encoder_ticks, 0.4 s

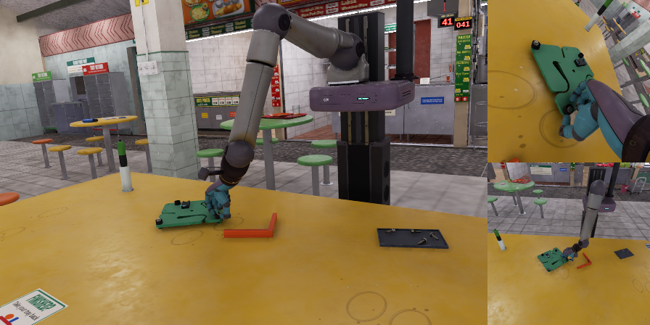R joints 12 77 -6 83 123 -38 -35, 488 -244 15, 0 1 -100, -29 -96 0, 18, tips 17 24 107, 17 69 108, 7 44 74, -10 40 65, -22 39 59. Torso joints 816. Base. Camera 1306 466 421, -79 -58 -22, -57 81 -8
2189,2924,1985,2987,3443,1613,1648,18,17,24,107,17,69,108,7,44,74,-10,40,65,-22,39,59,816,0,0,2048

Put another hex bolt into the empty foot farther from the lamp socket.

2189,2920,1986,2990,3443,1612,1647,17,17,24,106,17,70,108,7,44,73,-10,40,66,-22,39,59,816,0,0,2048
